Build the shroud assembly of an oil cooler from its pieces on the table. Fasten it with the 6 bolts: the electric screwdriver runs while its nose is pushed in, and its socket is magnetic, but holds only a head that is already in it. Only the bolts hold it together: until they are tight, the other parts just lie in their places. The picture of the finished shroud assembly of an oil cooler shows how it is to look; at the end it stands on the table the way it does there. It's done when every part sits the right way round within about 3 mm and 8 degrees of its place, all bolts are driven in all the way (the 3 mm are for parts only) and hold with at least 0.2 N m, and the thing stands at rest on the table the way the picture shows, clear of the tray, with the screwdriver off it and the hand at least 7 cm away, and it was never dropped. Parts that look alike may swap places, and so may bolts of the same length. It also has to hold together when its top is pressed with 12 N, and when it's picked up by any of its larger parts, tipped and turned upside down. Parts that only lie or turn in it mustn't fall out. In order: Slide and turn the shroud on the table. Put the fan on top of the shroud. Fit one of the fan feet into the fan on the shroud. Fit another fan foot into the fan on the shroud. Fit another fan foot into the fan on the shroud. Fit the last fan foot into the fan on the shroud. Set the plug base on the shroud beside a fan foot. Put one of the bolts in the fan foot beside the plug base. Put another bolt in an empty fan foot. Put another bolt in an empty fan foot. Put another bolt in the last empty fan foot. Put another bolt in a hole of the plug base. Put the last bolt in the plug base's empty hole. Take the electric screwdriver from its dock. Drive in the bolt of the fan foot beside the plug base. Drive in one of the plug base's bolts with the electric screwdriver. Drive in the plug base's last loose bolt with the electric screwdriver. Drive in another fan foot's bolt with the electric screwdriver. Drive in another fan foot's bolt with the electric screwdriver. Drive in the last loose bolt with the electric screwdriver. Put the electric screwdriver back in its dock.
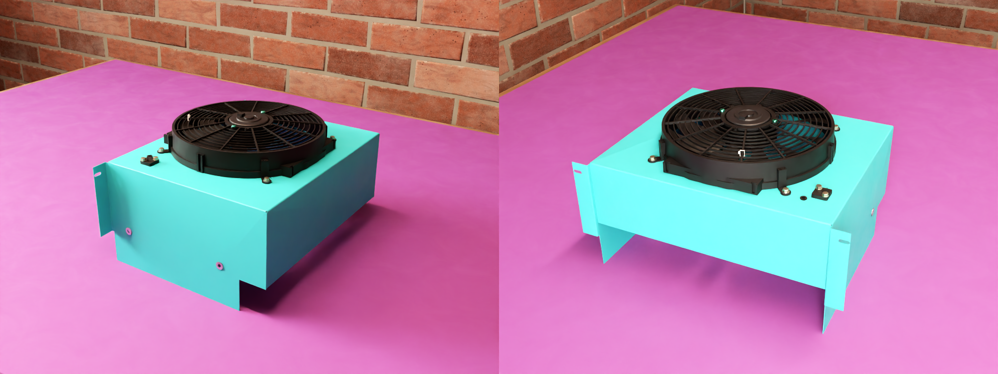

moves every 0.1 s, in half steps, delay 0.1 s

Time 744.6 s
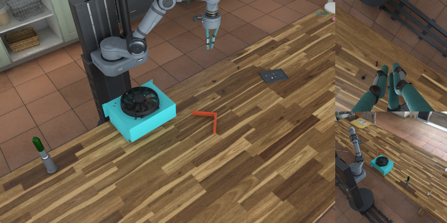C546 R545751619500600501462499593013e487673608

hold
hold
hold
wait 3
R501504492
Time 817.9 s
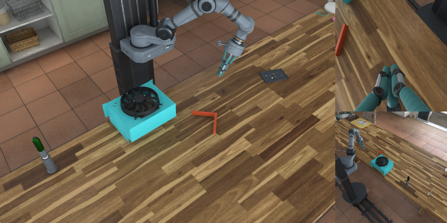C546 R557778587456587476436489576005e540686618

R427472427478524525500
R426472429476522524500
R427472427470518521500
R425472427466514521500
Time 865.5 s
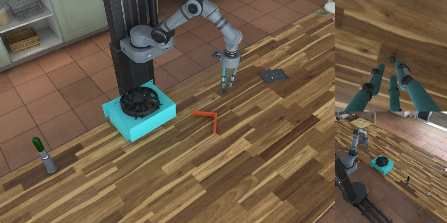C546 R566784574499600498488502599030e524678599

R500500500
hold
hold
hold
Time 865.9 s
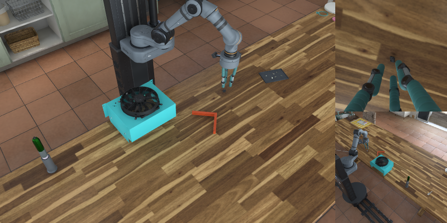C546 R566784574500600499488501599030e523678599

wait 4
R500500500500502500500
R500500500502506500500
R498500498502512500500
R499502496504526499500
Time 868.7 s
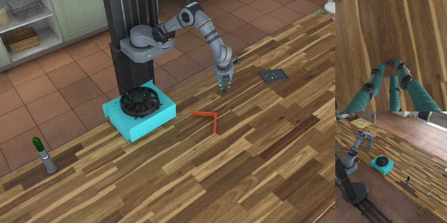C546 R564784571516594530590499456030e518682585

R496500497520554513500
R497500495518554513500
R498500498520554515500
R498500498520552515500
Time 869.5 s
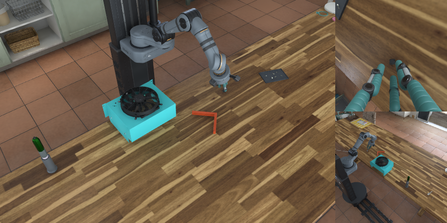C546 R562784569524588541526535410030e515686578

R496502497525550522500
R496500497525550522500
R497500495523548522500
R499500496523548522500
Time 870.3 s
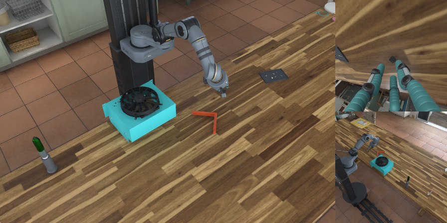C546 R561785568530580552447560440030e513692571

R496500497528544529500
R497500495528544529500
R498500498528544529500
R500500498528544527500
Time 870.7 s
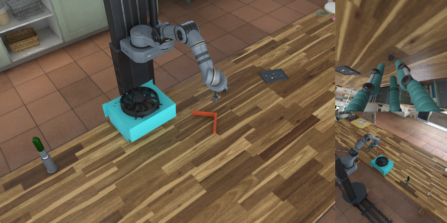C546 R560785567532575558419554475030e512696568

R500502500526542527500
R501508504522536524500
R506516511517528517500
R510520516509514509500
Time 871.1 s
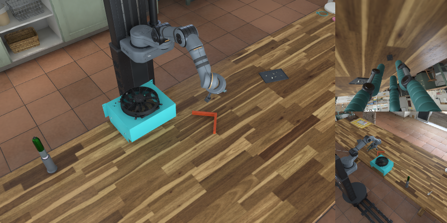C546 R560786568536570561408538510030e511699565

R508518513
R507510509500500500500
hold
hold
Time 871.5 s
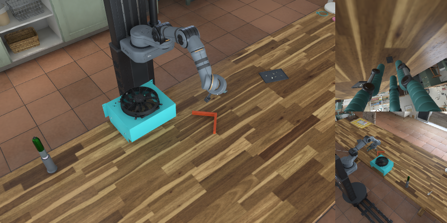C546 R562789570536570562408536514030e512701565

hold
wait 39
R502504502
R508514511
R513522518500498500500
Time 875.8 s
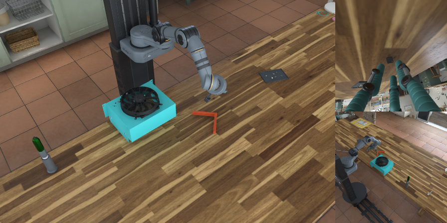C546 R562790570537570562408536514030e512701566

R513524520
R509520518
R504514511
R505508505
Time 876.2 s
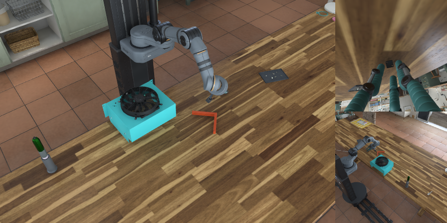C546 R564794575536570562408536513030e515703567

hold
hold
R500500500500500500470
hold
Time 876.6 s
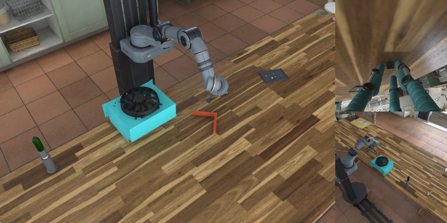C546 R565795575536570562408536513030e516704567

hold
hold
hold
hold
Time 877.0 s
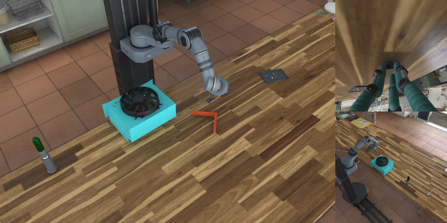C546 R565795575536570562408536513020e516704567

hold
hold
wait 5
R500496500
R500486500
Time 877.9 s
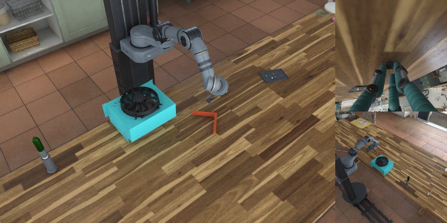C546 R565795575536570562408536513020e516704567

R498470500
R494448501500498500500
R486430498496496499500
R475416490488490498500
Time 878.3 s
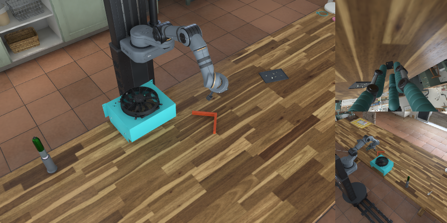C546 R565788575536570562408536513020e515699569

R468408487485486495500
R463408488485484495500
R461410488484484497500
R461410488484484497500
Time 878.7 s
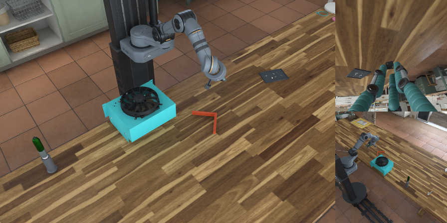C546 R558769572533576556408540501020e508684576

R464408486485484495500
R460410483485486495500
R450420482484484497500
R431442475484482497500
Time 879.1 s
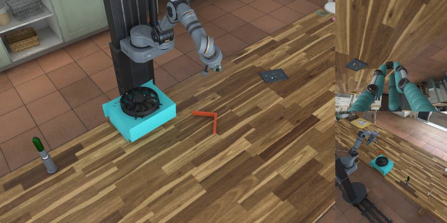C546 R550749569530582548410541486020e500673584

R414464470484482497500
R404484466484482499500
R400496466486484500500
R403502464486484500500
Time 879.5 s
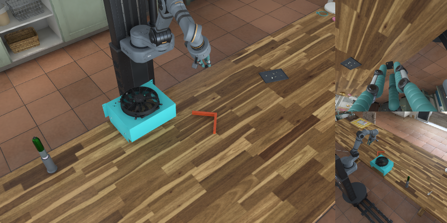C546 R532740563527588540414540469020e490667587

R404502464484484499500
R406502469484484501500
R406504469486484502500
R404504466486482502500
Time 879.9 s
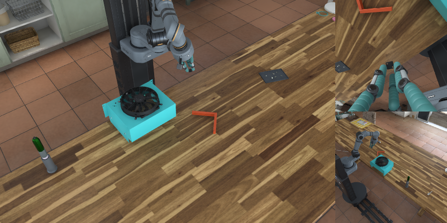C546 R511740556523592533419537455020e480664588

R402504466487482504500
R404502466487482504500
R406502467485484504500
R404500466485484504500
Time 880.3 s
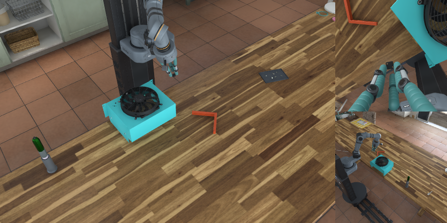C546 R490741548518595526425530441020e471663588

R404500466485482504500
R406500465485482504500
R404502466487484504500
R404502466487484504500
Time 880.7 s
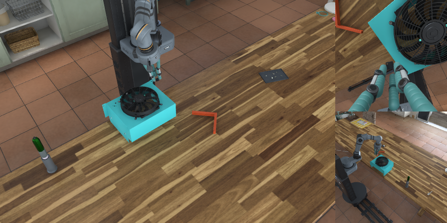C546 R469741541513598517433522429020e462662587

R404502466485484504500
R404502466485484504500
R404504466485482504500
R404510466485482504500
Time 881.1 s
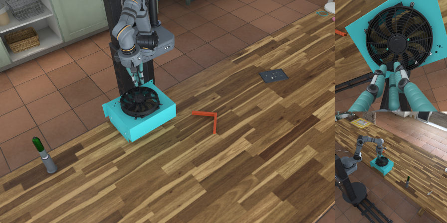C546 R448741533510599509442513419020e453663585

R406520465485484504500
R408532467485484506500
R418540470487484506500
R437544478489486506500
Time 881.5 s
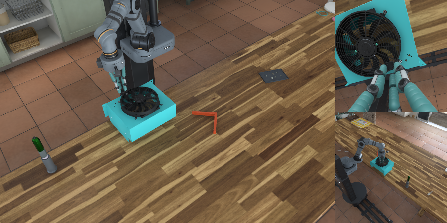C546 R427745526506600500454503411020e444664581

R458542483491490505500
R479540491
R491536494
R498532498
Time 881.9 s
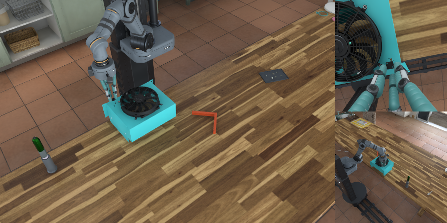C546 R417755522504600495461497408020e438666578

R502526498
R502518500
R500510500
hold
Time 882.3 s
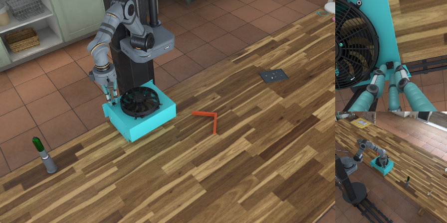C546 R417761522504600494461496408020e438667576

hold
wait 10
R502502500
hold
R502502500
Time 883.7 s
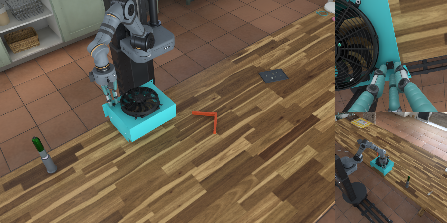C546 R417761522504600494461496408020e438667576

R500502500
R500502500
R500502500
R500502500
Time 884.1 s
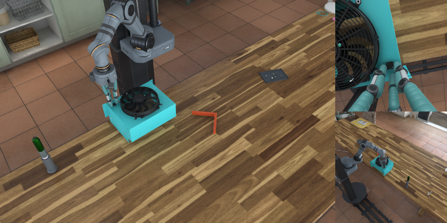C546 R417762522504600494461496408020e438667576

R500502498
R501502496
hold
R500502500
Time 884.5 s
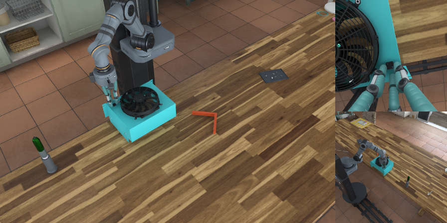C546 R417762521504600494461497408020e438667575

hold
R500502502
R497502504
R498502502
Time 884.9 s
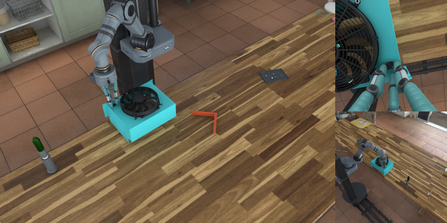C546 R417763522504600494461496408020e438667576

R498502500
R500502500
R502502498
R502502498
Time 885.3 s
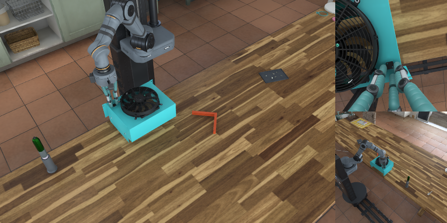C546 R417763522504600494461496408020e438668575

R502502498
R500502500
R500502500
R500502502
R499504504
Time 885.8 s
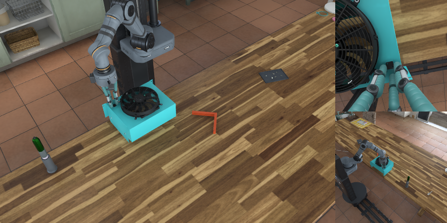C546 R417763522504600494461496408020e438668575

R500504502
R500502500
R500502498
hold
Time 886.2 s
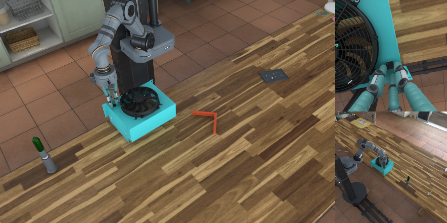C546 R417763522504600494461496408020e438668575

R502502498
hold
R500502500
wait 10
R500504500
hold
hold
R500502500
hold
hold
hold
hold
R500502500500500500515
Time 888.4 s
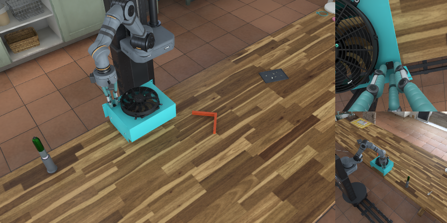C546 R417763522504600494461496408020e438668575

R500502500500500500508
hold
hold
hold
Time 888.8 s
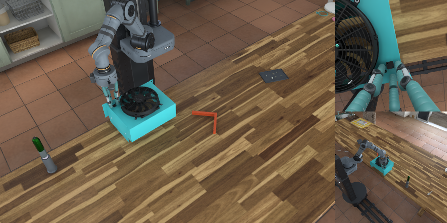C546 R417763522504600494461496408027e438668575

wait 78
R500502500
R500496500
R500484500
R500468500
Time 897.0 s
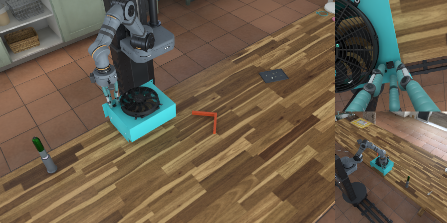C546 R417763522504600495461496408028e438668575

R506456501500498500500
R524448504500492500500
R545444507500484502500
R567448511500474502500
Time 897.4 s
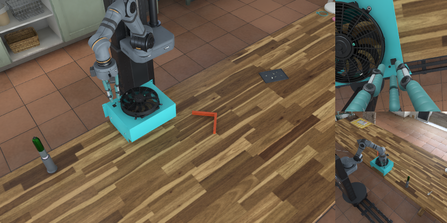C546 R420752522504600494465496407028e440665579

R583456515500466502500
R592468517502464502500
R598480518502464502500
R598490518502464502500
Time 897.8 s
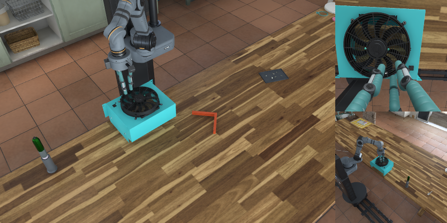C546 R439743525503600494489495401028e450662586

R598496520502464500494
R600498520502466500500
R598498518500466502500
R598500520500466502500
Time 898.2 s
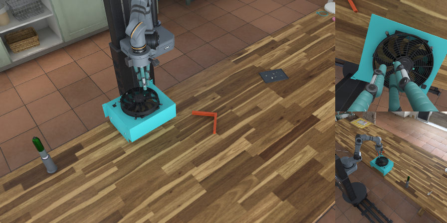C546 R461742530502600496516495401022e460661591

R598502520500466500500
R598500518502466500500
R601498516502464500500
R603500517500464500500
